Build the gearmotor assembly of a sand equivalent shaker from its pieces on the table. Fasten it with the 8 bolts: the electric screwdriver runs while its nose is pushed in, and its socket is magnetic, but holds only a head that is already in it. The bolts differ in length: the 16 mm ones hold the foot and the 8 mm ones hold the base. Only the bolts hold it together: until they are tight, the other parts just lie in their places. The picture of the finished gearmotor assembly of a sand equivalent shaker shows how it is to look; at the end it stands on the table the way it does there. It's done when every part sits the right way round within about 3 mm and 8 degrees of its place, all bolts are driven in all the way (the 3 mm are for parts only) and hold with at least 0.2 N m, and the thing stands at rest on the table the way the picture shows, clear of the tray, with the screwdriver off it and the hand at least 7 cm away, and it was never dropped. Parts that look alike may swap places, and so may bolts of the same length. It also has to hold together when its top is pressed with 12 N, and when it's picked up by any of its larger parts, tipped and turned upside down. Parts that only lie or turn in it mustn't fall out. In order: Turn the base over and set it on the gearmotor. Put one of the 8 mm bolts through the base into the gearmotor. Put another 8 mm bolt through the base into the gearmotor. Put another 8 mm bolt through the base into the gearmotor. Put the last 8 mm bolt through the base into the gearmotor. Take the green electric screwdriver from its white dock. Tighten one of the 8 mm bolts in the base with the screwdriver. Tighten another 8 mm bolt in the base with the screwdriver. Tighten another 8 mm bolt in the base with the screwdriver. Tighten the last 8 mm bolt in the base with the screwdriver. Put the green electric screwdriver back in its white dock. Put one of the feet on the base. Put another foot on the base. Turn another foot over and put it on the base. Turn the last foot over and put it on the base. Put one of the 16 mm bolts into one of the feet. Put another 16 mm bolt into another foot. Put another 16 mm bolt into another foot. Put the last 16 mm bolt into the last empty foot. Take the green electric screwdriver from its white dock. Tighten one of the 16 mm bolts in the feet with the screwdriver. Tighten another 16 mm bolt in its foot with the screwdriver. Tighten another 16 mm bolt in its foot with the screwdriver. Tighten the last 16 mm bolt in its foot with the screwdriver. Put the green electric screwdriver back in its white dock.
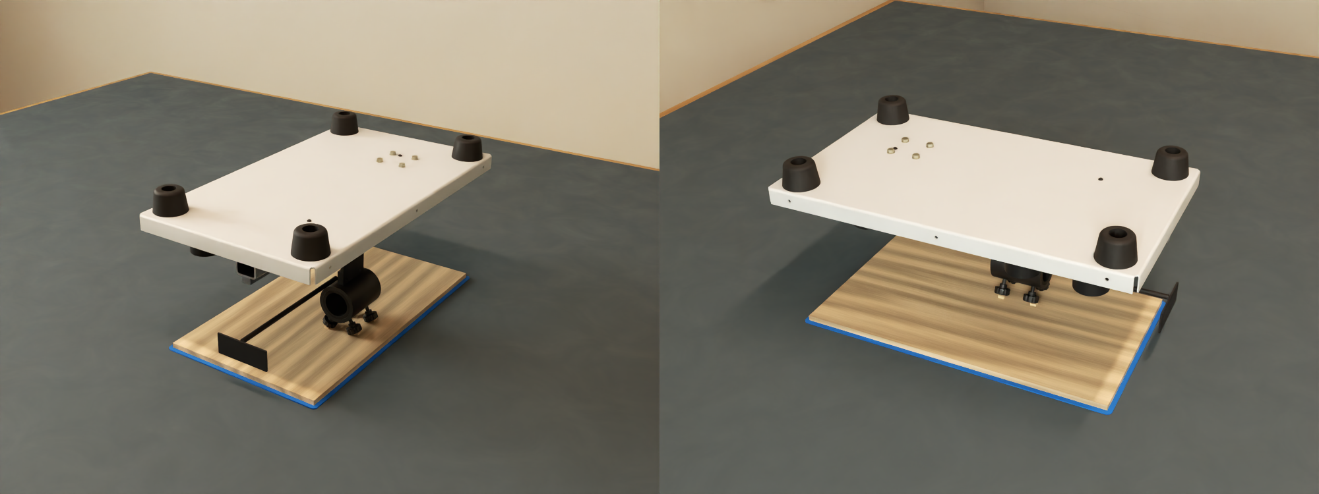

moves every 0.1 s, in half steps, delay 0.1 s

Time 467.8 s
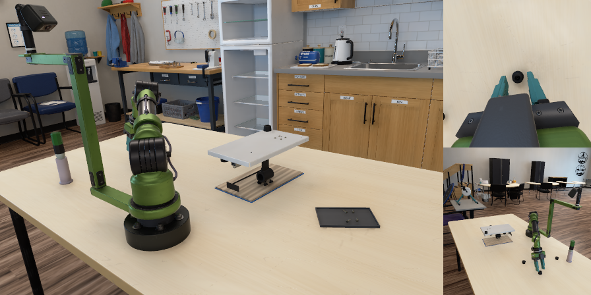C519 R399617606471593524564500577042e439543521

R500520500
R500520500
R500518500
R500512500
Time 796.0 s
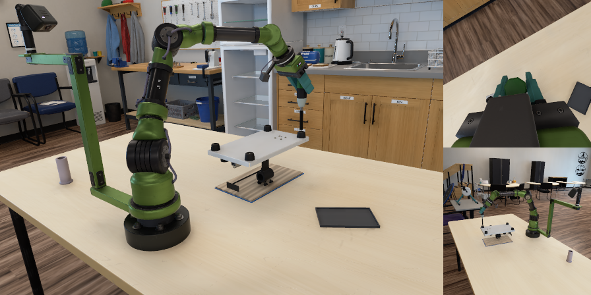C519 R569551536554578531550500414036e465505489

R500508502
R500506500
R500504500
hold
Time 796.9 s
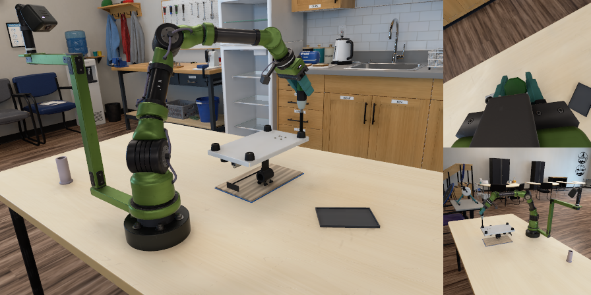C519 R569552536553578534554500416036e466504488

R498500504500474500500
R496500504500470502500
R496500504500466502500
R494500504500464500500
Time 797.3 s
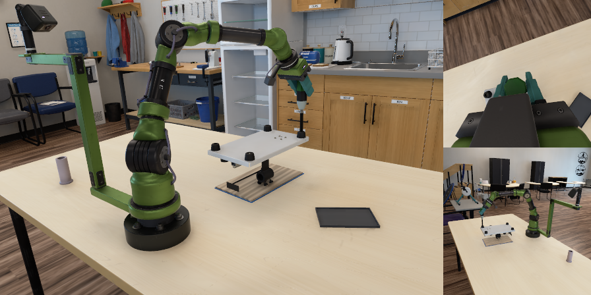C519 R568553537544578543570500429036e471503483

R494500502500464500500
R494500502500464500500e524504495
R494500502500464500500
R494500502500464500500
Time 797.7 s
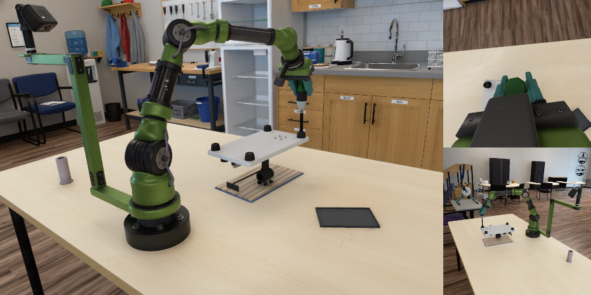C519 R567553538529578555589500454036e476503481

R494498502500464502500
R494498502500464502500
R494500500500464500500
R494500500500464500500
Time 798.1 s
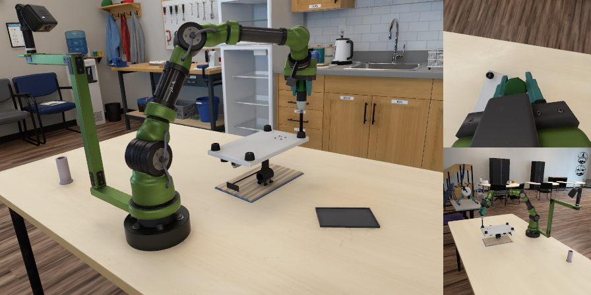C519 R566553539515578560597500476036e484506480

R496500500500464500500
R496500500500466500500
R496500498500472500500
R498502498500484500500
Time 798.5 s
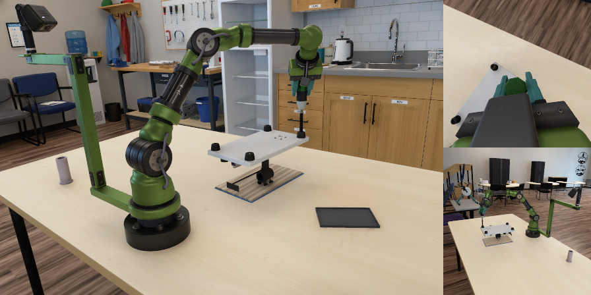C519 R565553539498578562600500503036e491510479

hold
hold
hold
hold
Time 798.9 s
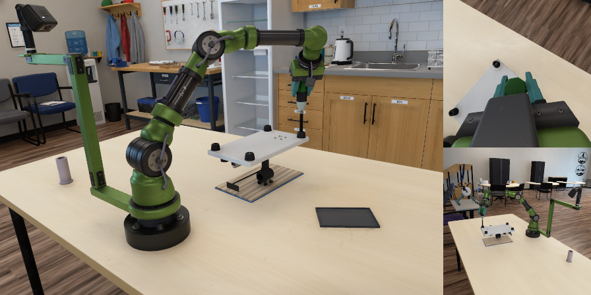C519 R564553539495578562600500507036e492510479

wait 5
R500498500
R498496500
R498500500
R500504500
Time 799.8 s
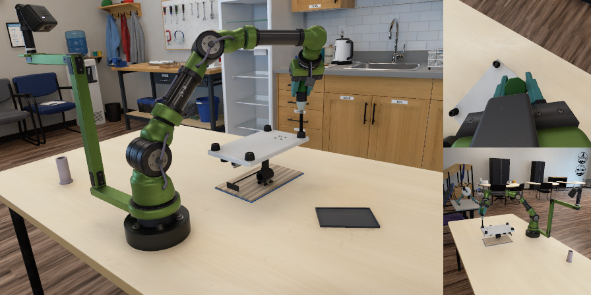C519 R564553539496578562600500507036e492510479

R500508500
R500510500
hold
R500510500
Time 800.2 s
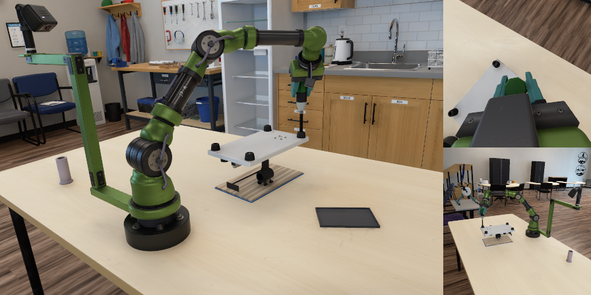C519 R564554539496578562600500507036e492510479

hold
R500508502
hold
R498508502
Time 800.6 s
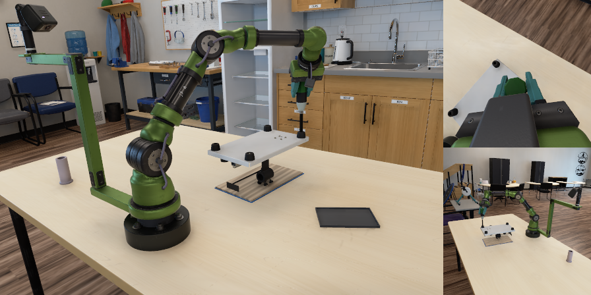C519 R564554539496578562600500507036e492510479

R498508500
hold
R500508498
R502508498
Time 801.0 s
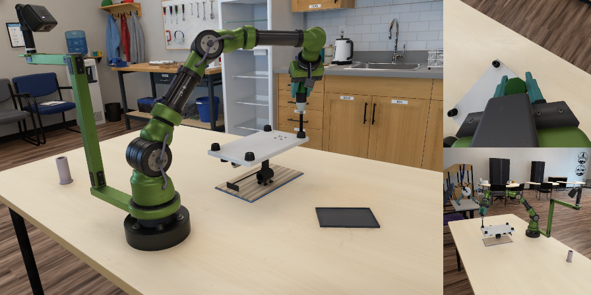C519 R564554539496578562600499507036e491510479

R502508500
R502508502
R502508502
R500508504
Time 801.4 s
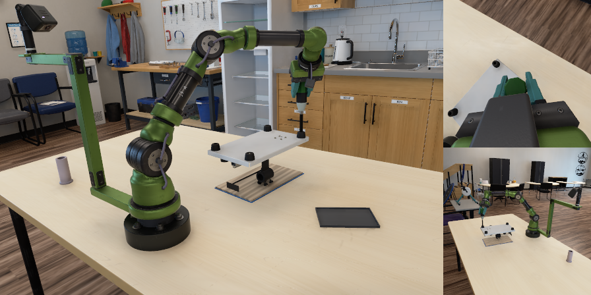C519 R564554539495578562600500507036e492510479

R498508502
hold
R498508500
R498508498
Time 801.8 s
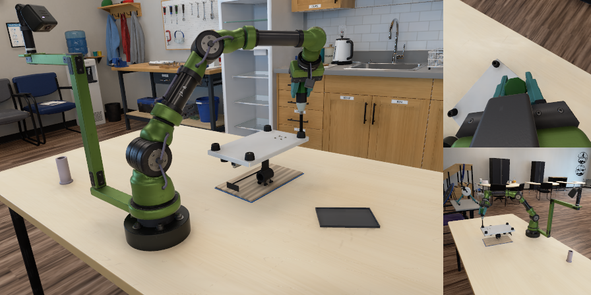C519 R564554539496578562600499507036e492510479

R500508500
hold
hold
hold
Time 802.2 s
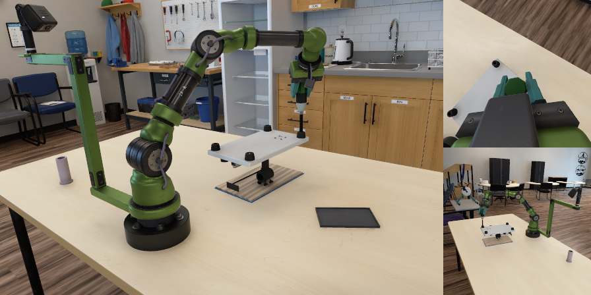C519 R564554539496578562600499507036e492510479

hold
hold
hold
hold
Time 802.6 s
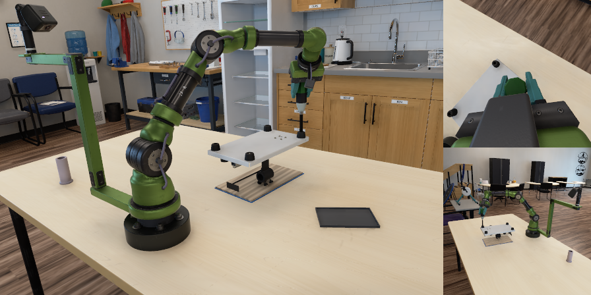C519 R564554539496578562600500507036e492510479

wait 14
R500508500
R500510500
R500512500
hold
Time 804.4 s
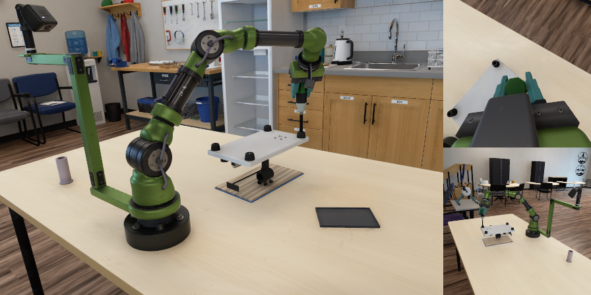C519 R564554539496578562600500507036e492510479

hold
hold
hold
R502510502
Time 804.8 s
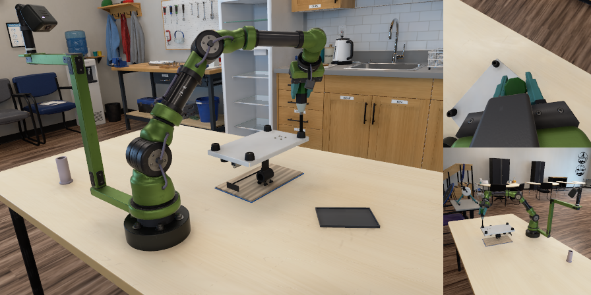C519 R564555539496578562600500507036e492510479

hold
R500510500
R500510500
hold
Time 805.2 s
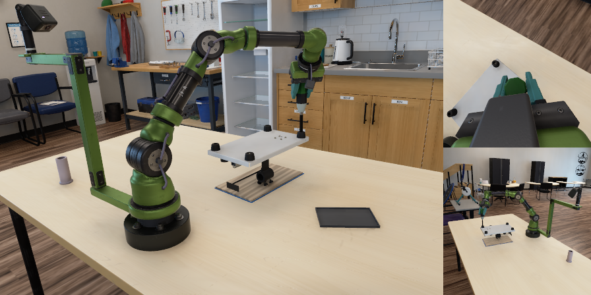C519 R564555539496578562600500507036e492510479

hold
hold
hold
R500510500
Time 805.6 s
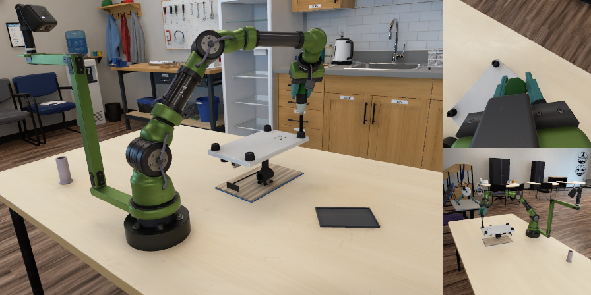C519 R564555539496578562600500507036e492510479

hold
hold
R500510502
hold
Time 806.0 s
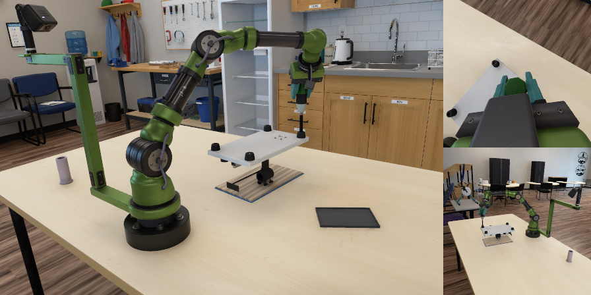C519 R564555539496578562600500507036e492510479

R500510500
R500510500
hold
hold
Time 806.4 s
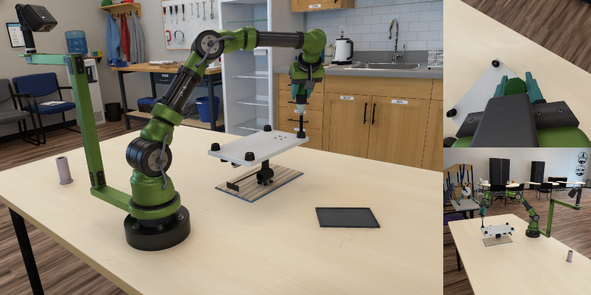C519 R564555539496578562600500507036e492510479

R500510500
hold
R500510500
hold
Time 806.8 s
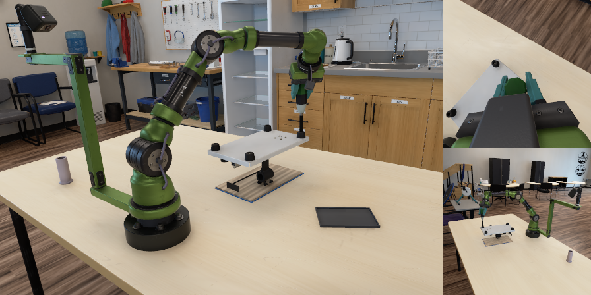C519 R564555539496578562600500507036e492510479

hold
hold
R500512500
hold
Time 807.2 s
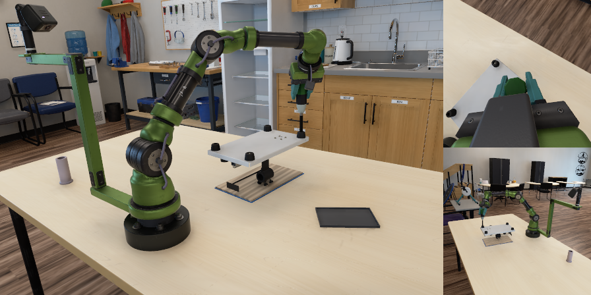C519 R564555539496578562600500508036e492510479

hold
hold
hold
hold
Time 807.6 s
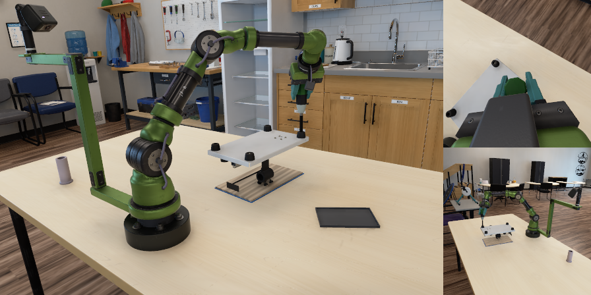C519 R564556539496578562600500507036e492510479

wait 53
R500508502
R500496500
R500480498
R492458490502502502500
R481434479506504502500
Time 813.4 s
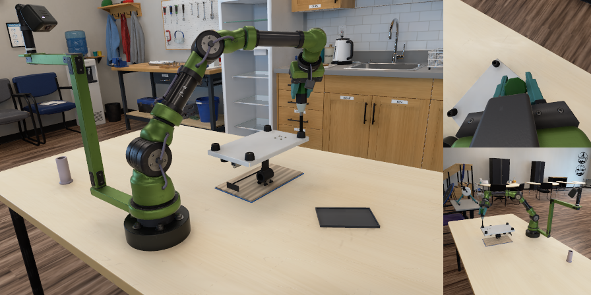C519 R564553539496578562600500507036e491509478

R462442457512506504500
R446458438518510505500
R435470428518510505500
R433478426514510505500
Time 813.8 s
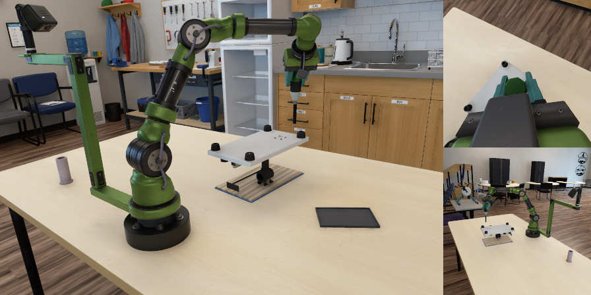C519 R555541528498571571600502501036e477499466

R433484424508510504500
R431490424504512502500
R429496425496518500500
R429502425490524500500
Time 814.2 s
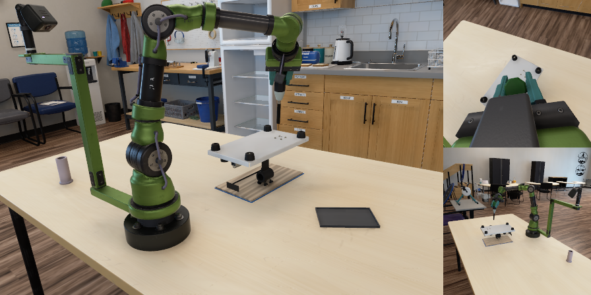C519 R540539511504566575600504491036e458493449

R429512427484530503500
R433522432482536503500
R444530446482536501500
R458534460486530501500e433522462
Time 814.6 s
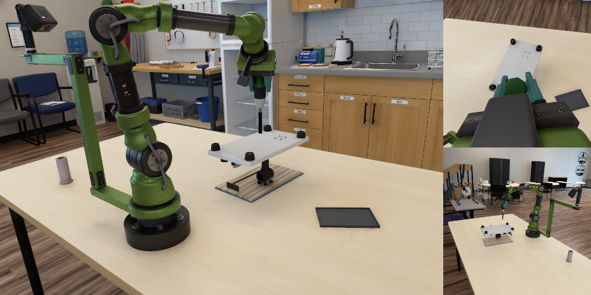C519 R525542496520574564594503467036e437496433

R475532475490520500500
R488526488494510500500
R496520496
R498514500500502500500
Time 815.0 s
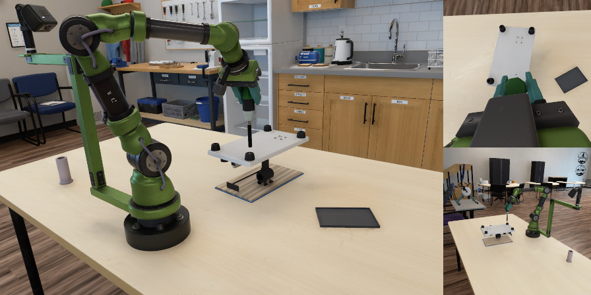C519 R520549491528578556589500455036e431498430

hold
hold
hold
hold
hold
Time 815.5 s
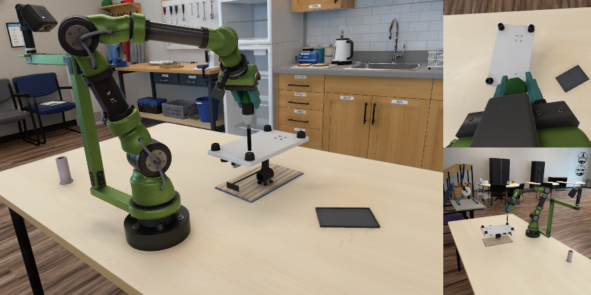C519 R520550491528578556589501454036e431498430

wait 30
R500500500
R502504500500500502500
R502506500
R500506500
R500506500
